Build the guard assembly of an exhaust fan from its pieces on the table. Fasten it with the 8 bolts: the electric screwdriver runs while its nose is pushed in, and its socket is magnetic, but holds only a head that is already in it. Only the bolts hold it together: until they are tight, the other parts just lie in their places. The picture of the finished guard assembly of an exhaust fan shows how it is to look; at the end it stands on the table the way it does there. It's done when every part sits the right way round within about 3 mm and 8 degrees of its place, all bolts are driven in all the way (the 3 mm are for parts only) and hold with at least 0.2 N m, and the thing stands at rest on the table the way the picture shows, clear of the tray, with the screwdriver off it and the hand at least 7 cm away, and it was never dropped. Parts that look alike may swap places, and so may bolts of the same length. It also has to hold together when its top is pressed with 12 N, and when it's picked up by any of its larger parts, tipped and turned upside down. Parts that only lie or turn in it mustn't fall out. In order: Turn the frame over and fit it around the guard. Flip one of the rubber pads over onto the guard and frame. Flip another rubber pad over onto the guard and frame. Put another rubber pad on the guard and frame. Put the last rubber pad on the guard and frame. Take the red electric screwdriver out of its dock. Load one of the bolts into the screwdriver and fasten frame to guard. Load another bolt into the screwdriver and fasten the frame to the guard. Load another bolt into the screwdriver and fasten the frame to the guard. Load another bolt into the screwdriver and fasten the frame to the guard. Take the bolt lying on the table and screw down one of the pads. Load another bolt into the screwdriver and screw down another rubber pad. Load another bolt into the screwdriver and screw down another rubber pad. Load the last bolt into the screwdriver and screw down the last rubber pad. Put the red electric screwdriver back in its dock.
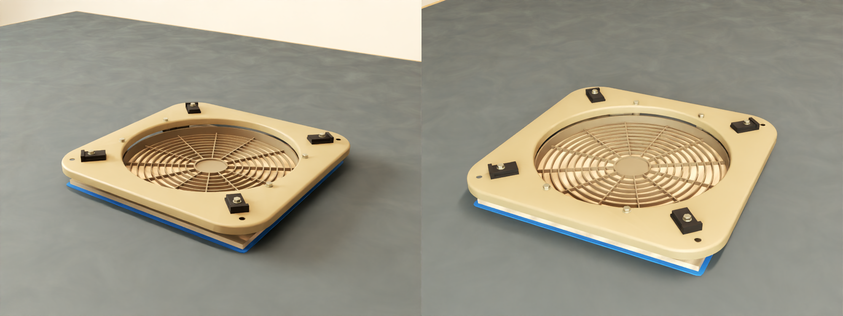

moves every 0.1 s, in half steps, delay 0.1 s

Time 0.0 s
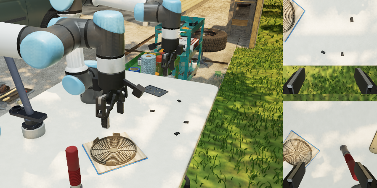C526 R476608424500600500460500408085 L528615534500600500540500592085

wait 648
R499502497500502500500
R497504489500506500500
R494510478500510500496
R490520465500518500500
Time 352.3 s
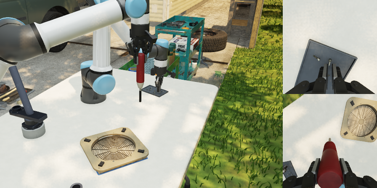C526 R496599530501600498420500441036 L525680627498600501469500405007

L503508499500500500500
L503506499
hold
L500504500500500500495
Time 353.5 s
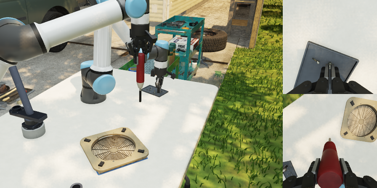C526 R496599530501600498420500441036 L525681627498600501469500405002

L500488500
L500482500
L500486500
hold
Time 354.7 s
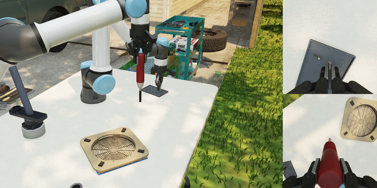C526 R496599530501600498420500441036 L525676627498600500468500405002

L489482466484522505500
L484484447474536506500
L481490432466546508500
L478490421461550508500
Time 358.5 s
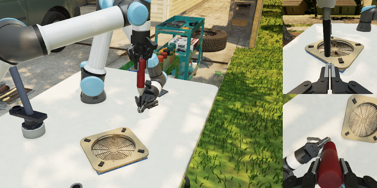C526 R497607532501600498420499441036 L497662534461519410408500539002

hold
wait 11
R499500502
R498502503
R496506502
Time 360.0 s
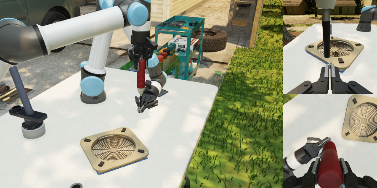C526 R497607532501600498420499441036 L497662534461519410408500539002

R496506502
R498504503
R498504503
hold
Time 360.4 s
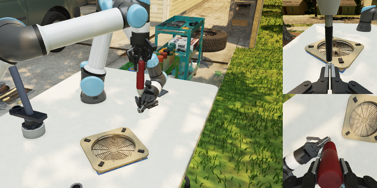C526 R496609532501600498420499441036 L497662534461519410408500539002

R500502500
R500500500
R499502502
R498500503
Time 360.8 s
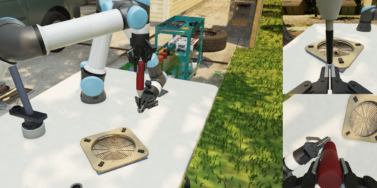C526 R496610533501600498420499441036 L497662534461519410408500539002

R497498501
R499498497500500500500
R503500495
R505500496
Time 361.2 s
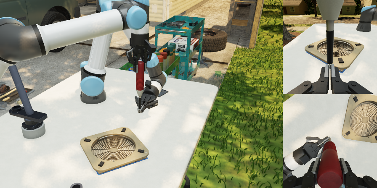C526 R496610533501600498420499441036 L497662534461519410408500539002

R503500502499496502500 L500498500
R503500506498486499500
R499500506498472499500
R496500502501462498500
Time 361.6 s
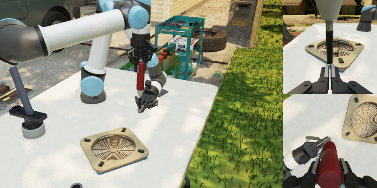C526 R497610533500600497424498435036 L497662534462520410408500539002

R497500501503454499500
R500500500502452501500
R501500498502452501500
R501500498502450501500
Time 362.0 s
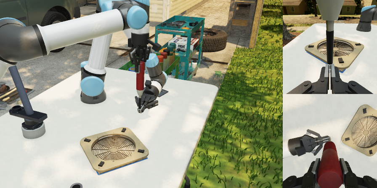C526 R496610533501600497451498413036 L497662534461520410408500539002

R503500499502450501500
R502500501500450500500
R499502502500450500500
R499502502500452500500
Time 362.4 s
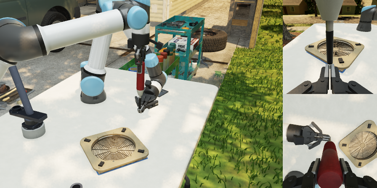C526 R496610533501600498488498401036 L497662534461520410408500539002

R500500500502452501500
R500500500502450501500
R500498500502450501500
R500498500502452501500
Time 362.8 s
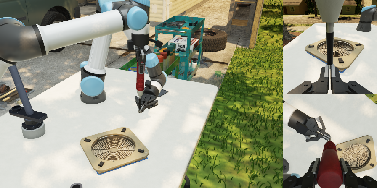C526 R496610533501600499526498404036 L497662534461519410408500539002

R499498497502452501500
R499498497500458500500
R498498499500478500500
hold
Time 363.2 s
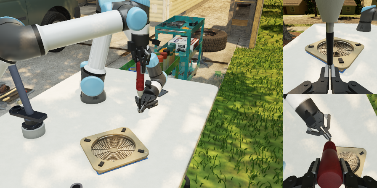C526 R496610533501600499556499417036 L497662534461519410408500539002

hold
R500498500500500500500
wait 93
L500500500500500500514
L500500500500500500506
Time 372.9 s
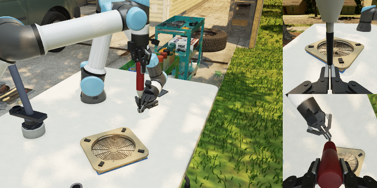C526 R496610533501600500556499417036 L497662534461519410408500539003

hold
hold
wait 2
L502500501
L504498509
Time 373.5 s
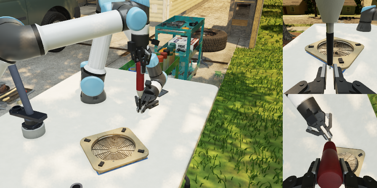C526 R496610533501600499556499417036 L497662534461519410408500539012

R500496500 L508496523
R500488500 L513494542507500504500
R496482495 L515494559516498509500
R483486486 L515500575527494517500
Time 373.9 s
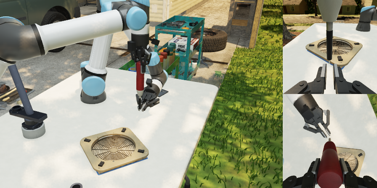C526 R496609532501600500556499417036 L499661541462522410408496539012

R466494474 L512508589539490524503
R446506461 L513508599548486529500
R433518448501500498500 L515508603552482530494
R428524445 L515508600555478529500
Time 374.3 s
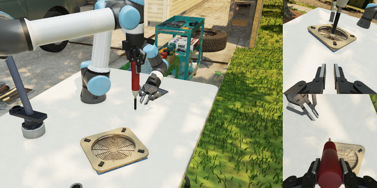C526 R487609526501600500556499417036 L502662561464541416408469524013

R425524446 L512510596556472527500
R430524449 L511510594554468526500
R440524455 L511508594552464525500
R459526467 L511508594552460522500
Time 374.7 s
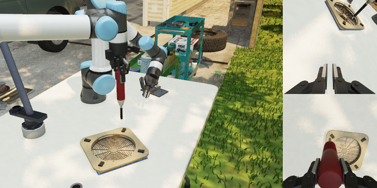C526 R472616514502600501556499417036 L505664583471564429416448487009

R478528478500500500500 L511506591549458519500
R492526491 L510504588547456518500
R497518498 L511504587548452516500
R500508500 L512506585545450514500
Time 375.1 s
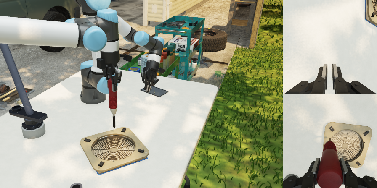C526 R467622510502600501556500417036 L507665603481583447435449443009

L512506585544448511500
L510506584543446508500
L508504583540446507500
L509504581539444504500
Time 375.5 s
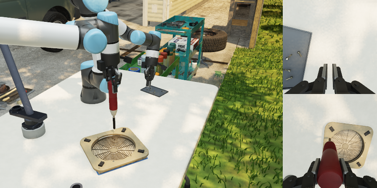C526 R467623510502600501556499417036 L509667621490595469470468410009

L511504578537444503500
L511504570536446502500
L508508559531454499500
L504518541522468498500
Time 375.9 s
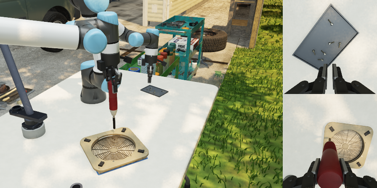C526 R467623510502600501556499417036 L511668637496600491509492401009

L502528524514480499500
L500530509
L499524502504498500500
L500512500
